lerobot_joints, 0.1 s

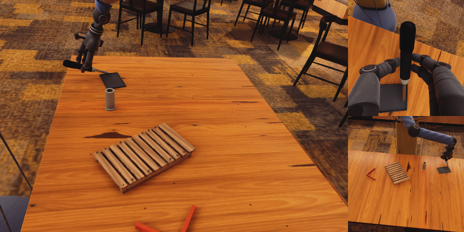R joints 75 -5 -108 77 -65 11 87, 566 293 73, -36 14 -92, 11 99 11, 23, tips 0 -24 177, 15 22 178, -15 22 178. Torso joints 865. Base. Camera 274 -962 708, 46 67 -58, 86 -50 10
{"j1.pos": 75.2, "j2.pos": -4.9, "j3.pos": -107.7, "j4.pos": 76.9, "j5.pos": -65.5, "j6.pos": 10.8, "j7.pos": 87.3, "grip.pos": 15, "thumb_x.pos": 0.0, "thumb_y.pos": -23.6, "thumb_z.pos": 176.6, "index_x.pos": 15.2, "index_y.pos": 21.6, "index_z.pos": 177.9, "middle_x.pos": -15.2, "middle_y.pos": 21.7, "middle_z.pos": 177.8, "t1.pos": 865.1, "forward.pos": 0.0, "left.pos": 0.0, "turn_left.pos": 0.0}

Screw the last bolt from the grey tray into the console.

{"j1.pos": 75.6, "j2.pos": -4.7, "j3.pos": -107.4, "j4.pos": 77.4, "j5.pos": -65.8, "j6.pos": 11.0, "j7.pos": 87.5, "grip.pos": 5, "thumb_x.pos": 0.0, "thumb_y.pos": -0.5, "thumb_z.pos": 166.9, "index_x.pos": 15.2, "index_y.pos": 2.0, "index_z.pos": 170.9, "middle_x.pos": -15.2, "middle_y.pos": 2.3, "middle_z.pos": 170.0, "t1.pos": 865.3, "forward.pos": 0.0, "left.pos": 0.0, "turn_left.pos": 0.0}
